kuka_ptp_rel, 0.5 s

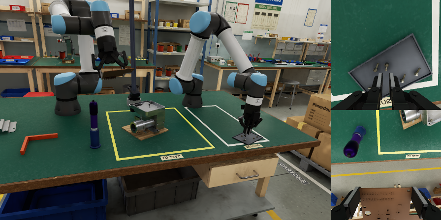R joints 9 -12 112 125 87 -170, 518 -197 334, 40 12 -91, -2 99 12, 81. L joints -22 19 116 135 90 -33, 590 490 49, 0 0 -100, 19 98 0, 11. Camera 1445 -292 544, -88 32 -36, 32 95 7

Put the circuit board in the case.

R: PTP_REL {A1 11.83, A2 1.67, A3 1.60, A4 -3.77, A5 1.27, A6 0.18}
R: GRIP(77.5)
